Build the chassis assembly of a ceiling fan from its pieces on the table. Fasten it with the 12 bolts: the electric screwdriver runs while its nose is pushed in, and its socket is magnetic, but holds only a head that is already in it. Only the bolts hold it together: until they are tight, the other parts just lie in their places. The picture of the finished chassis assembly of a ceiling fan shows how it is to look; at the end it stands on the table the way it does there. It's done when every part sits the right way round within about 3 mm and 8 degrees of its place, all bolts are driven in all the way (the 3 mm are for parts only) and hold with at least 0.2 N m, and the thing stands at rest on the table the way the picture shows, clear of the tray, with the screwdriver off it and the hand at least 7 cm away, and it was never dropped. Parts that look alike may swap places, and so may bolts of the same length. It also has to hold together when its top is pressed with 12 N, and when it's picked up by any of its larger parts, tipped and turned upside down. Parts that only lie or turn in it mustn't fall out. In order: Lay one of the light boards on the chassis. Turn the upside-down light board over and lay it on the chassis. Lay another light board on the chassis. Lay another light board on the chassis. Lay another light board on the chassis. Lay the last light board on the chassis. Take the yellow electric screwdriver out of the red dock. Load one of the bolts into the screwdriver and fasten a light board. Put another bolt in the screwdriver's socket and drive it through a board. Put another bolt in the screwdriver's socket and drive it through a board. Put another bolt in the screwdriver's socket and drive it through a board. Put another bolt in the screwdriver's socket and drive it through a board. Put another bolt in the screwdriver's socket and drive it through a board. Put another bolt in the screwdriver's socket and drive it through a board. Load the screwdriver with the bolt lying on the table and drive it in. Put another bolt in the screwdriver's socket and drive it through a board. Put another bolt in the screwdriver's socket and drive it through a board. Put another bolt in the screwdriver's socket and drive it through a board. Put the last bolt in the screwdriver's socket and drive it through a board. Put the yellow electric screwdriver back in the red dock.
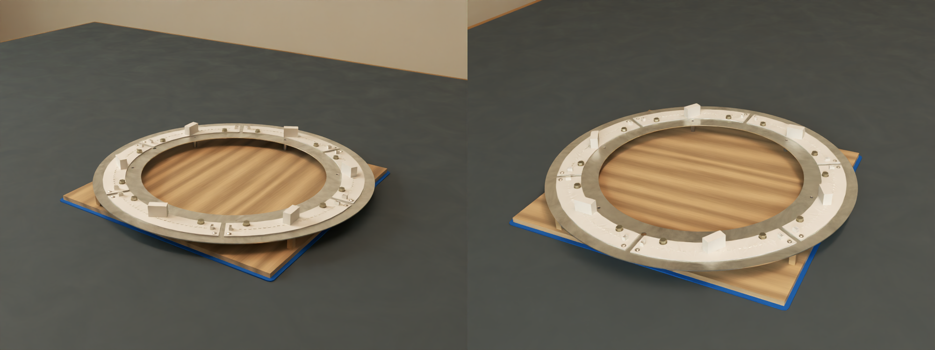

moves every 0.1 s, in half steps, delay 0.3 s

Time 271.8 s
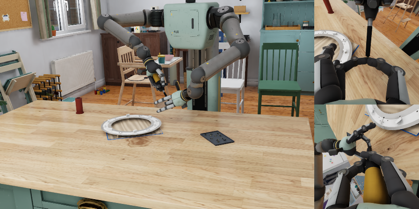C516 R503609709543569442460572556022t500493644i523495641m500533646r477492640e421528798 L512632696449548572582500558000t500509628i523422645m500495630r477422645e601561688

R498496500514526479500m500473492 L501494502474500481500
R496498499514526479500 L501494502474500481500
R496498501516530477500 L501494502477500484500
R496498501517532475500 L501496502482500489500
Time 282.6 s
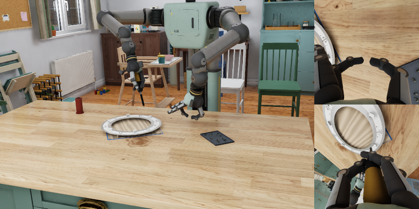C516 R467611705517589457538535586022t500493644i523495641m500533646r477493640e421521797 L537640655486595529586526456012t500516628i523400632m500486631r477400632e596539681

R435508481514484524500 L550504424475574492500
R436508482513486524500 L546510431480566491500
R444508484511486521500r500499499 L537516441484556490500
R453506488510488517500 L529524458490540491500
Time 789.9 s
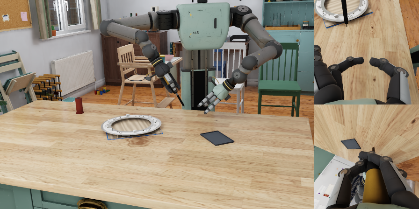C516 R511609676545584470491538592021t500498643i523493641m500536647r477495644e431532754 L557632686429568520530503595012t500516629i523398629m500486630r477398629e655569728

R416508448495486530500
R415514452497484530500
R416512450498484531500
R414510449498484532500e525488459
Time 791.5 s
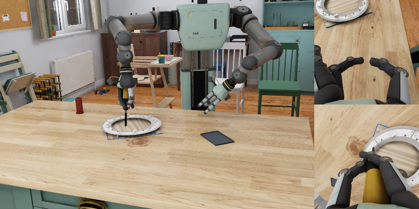C516 R462618646502596473443523579021t500498643i523492641m500536647r477495643e443527735 L557632687429568520530503595012t500516629i523398629m500486630r477398629e656570728

hold
hold
hold
hold
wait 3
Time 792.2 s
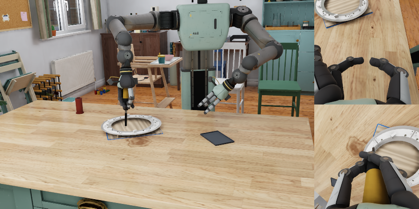C516 R462618646502596473443523579021t500498643i523492641m500536647r477495643e443527735 L557632686429568520530503595012t500516629i523398629m500486630r477398629e656570728

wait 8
Rm500471492
Rr500501501
hold
hold
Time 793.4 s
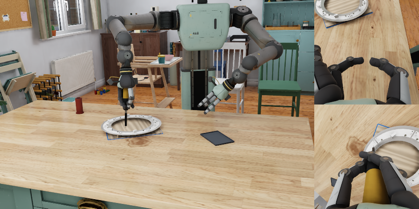C516 R462618646502596473443523579021t500498643i523492641m500536647r477495644e443527735 L557632686429568520530503595012t500516629i523398629m500486630r477398629e656570728

Rr500499500
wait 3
R501498502
R502504500
R502512500502500500500
R500518498
R500516498
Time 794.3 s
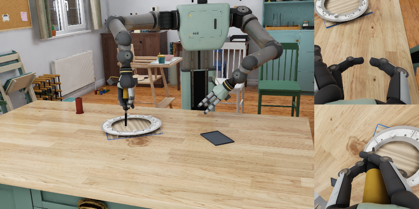C516 R462618646502596473443523579021t500498643i523492641m500536647r477495644e443528735 L557632687429568520530503595012t500516629i523398629m500486630r477398629e656570728

R502512499
R502506500
R501502502
R501500502
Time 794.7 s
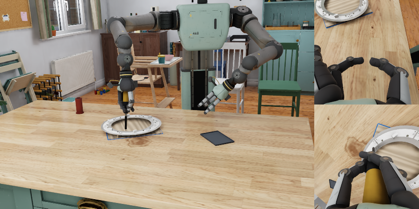C516 R462622645502597474443522579021t500498643i523492641m500536647r477495644e445530733 L557632686429568520530503595012t500516629i523398629m500486630r477398629e656570728

R501500502t500518489
R501500502
hold
hold
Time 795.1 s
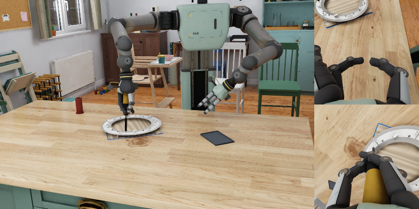C516 R462624645502597474443522579021t500498643i523492641m500536647r477495644e445530733 L557632687429568520530503595012t500516629i523398629m500486630r477398629e656570728

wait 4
R501498504
R503498505
R502498507
R502498507
R504496507
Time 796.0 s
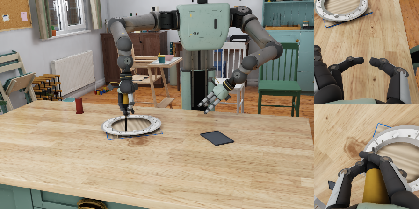C516 R462624645502597474443522579021t500498643i523492641m500536647r477495644e445530733 L557632687429568520530503595012t500516629i523398629m500486630r477398629e655570728

R503496505504500501500i500499500
R497494495511500499500i500500501
R495496488516500496500i500501500
R496496483518500494500i500500499
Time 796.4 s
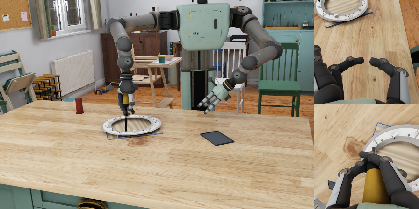C516 R462624646502597476443521580021t500497643i523492641m500536647r477495644e445530733 L557632687429568520530503595012t500516629i523398629m500486630r477398629e656570728

R496498483520500495500i500499499
R494500484520502495500
R497496487516502496500
R500492494
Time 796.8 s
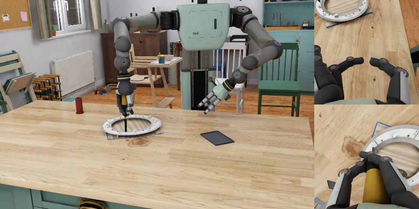C516 R460624642506599487444514582021t500497643i523492640m500536647r477495644e455530723 L557632686429568520530503595012t500516629i523398629m500486630r477398629e656570728

hold
hold
hold
hold
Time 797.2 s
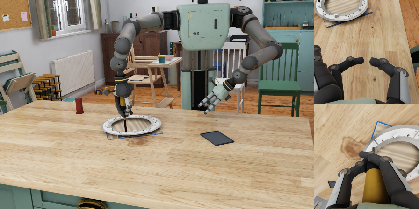C516 R460624640509599494445510583021t500497643i523492641m500536647r477495644e466532716 L557632686429568520530503595012t500516629i523398629m500486630r477398629e656570728

hold
hold
R503498505
R503502505
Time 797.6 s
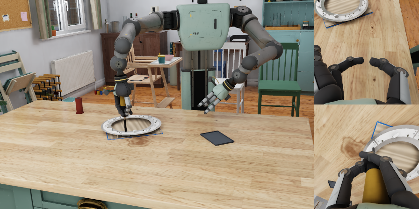C516 R460624640509599494445510583021t500497643i523492641m500536647r477495644e466532716 L557632687429568520530503595012t500516629i523398629m500486630r477398629e656570728

R503506505i500500501
R503508503
R503510505
Ri500499499
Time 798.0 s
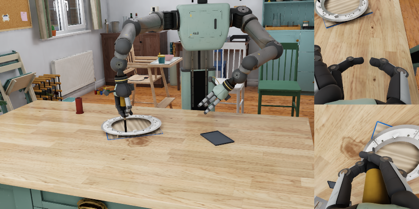C516 R460625640509599494445510583021t500498643i523492641m500536647r477495644e466532716 L557632687429568520530503595012t500516629i523398629m500486630r477398629e656570728

R502506507
R500508506
hold
R499508506
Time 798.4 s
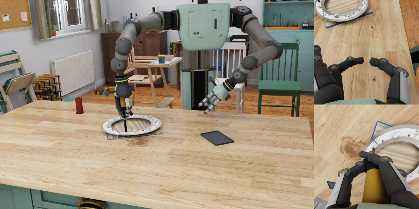C516 R460626640508599494445510583021t500498643i523492641m500536647r477495644e467533716 L557632687429568520530503595012t500516629i523398629m500486630r477398629e655570728

R499508504
R501510504
hold
R503508503
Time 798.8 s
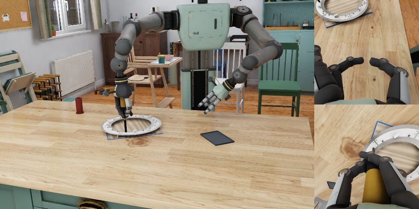C516 R460626640509599494445510583021t500498643i523492641m500536647r477495644e467533715 L557632687429568520530503595012t500516629i523398629m500486630r477398629e655570728

R503508505
R501510504500498502500
hold
R500508506500500502500
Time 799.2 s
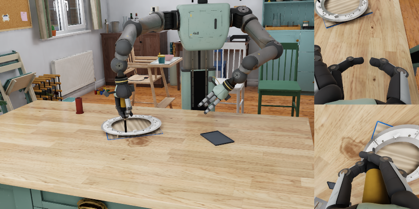C516 R460626640508599494445510583021t500498643i523492641m500536647r477495644e467533715 L557632687429568520530503595012t500516629i523398629m500486630r477398629e655570728

R500510506501500502500
hold
hold
hold
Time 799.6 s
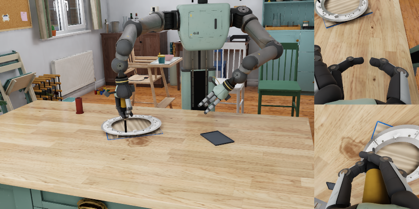C516 R460627640507600495444508583021t500498643i523492641m500536647r477495644e468534715 L557632687429568520530503595012t500516629i523398629m500486630r477398629e655570728

R498510508501500502500
hold
R499510506
R498510508501500502500
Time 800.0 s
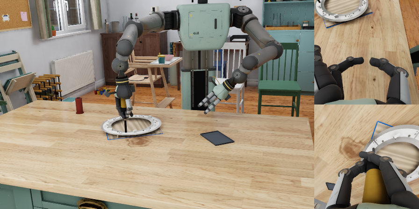C516 R460627640507600495444508583021t500498643i523492641m500536647r477495644e469534714 L557632687429568520530503595012t500516629i523398629m500486630r477398629e655570728

R498512508
hold
R498510508
hold
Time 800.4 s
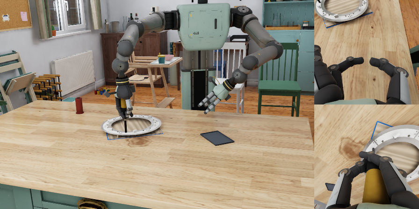C516 R460627640506600496444507583021t500498643i523492641m500536647r477495644e471534714 L557632687429568520530503595012t500516629i523398629m500486630r477398629e655570728

hold
Ri500502501
R498512508r500501500
Ri500501500
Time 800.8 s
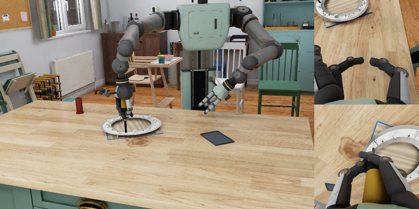C516 R460627640506600496444507583021t500498643i523492641m500536647r477494644e471534714 L557632687429568520530503595012t500516629i523398629m500486630r477398629e655570728

hold
hold
hold
hold
